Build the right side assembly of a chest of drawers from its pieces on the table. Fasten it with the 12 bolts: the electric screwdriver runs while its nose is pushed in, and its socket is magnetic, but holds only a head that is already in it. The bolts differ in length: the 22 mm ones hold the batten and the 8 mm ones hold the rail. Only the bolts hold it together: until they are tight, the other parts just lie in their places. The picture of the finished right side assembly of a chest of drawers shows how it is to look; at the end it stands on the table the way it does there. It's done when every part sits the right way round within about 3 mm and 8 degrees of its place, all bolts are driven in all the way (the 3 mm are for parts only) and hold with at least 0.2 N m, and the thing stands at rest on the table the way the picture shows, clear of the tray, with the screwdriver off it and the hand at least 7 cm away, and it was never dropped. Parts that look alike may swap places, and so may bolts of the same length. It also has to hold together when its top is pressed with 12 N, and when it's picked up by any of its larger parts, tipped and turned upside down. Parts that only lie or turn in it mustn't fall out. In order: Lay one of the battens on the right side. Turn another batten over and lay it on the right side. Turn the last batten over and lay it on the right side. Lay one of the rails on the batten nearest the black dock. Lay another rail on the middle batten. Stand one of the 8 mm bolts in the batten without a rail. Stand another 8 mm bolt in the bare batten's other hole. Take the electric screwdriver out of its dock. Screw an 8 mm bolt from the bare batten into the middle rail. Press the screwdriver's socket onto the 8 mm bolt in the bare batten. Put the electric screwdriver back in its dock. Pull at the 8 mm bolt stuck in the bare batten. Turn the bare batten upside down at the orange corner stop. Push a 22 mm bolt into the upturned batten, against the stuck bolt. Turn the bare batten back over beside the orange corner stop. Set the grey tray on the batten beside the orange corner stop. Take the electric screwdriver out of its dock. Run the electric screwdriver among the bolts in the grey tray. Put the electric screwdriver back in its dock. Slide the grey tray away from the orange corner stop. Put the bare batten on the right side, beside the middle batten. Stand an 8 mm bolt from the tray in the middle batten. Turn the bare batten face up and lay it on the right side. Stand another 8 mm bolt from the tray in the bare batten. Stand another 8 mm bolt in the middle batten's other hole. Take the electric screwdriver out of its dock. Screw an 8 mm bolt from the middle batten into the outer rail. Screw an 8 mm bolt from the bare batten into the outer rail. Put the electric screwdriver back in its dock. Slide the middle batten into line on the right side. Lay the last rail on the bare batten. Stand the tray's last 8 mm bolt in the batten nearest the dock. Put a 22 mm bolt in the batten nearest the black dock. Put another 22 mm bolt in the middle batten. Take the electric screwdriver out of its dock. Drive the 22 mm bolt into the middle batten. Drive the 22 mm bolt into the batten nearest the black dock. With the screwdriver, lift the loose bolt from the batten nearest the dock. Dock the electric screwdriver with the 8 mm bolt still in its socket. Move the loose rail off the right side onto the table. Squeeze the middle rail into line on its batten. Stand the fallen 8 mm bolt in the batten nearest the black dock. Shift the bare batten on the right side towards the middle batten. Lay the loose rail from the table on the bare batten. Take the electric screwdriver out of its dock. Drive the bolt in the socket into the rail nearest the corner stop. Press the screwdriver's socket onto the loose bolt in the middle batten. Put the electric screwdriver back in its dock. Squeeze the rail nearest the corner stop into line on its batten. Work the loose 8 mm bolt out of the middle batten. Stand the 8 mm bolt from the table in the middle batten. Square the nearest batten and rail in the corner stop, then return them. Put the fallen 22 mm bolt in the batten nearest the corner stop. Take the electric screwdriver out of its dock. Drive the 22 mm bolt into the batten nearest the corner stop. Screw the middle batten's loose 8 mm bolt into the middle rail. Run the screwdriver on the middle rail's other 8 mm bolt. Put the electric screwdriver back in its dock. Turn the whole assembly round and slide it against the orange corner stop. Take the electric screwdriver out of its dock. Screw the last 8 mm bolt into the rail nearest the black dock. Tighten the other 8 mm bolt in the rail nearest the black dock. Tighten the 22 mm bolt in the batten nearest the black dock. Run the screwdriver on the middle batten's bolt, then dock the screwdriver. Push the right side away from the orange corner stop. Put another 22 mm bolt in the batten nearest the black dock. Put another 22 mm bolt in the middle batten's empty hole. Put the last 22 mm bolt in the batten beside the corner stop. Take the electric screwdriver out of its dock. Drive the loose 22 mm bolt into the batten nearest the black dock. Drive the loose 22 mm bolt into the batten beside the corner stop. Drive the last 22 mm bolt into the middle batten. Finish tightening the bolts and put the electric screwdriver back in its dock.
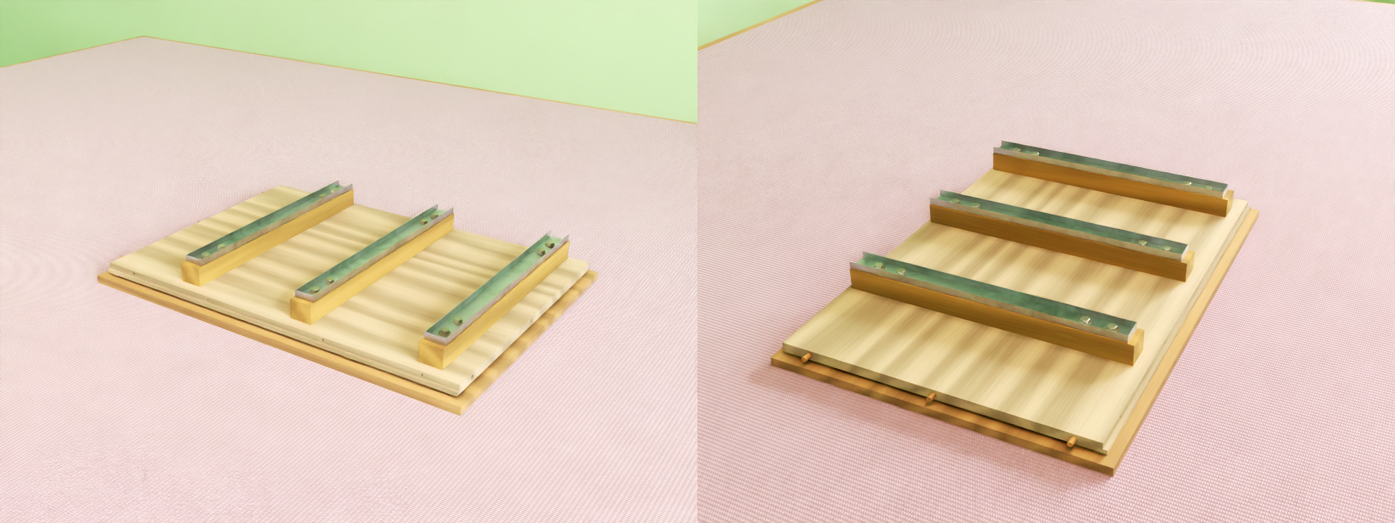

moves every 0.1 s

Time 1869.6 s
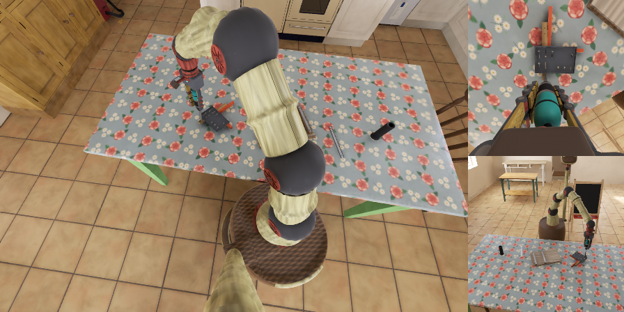C566 R457674394498600496573498431034e506551320

R502501498
R502503498
R502504498
R501504498
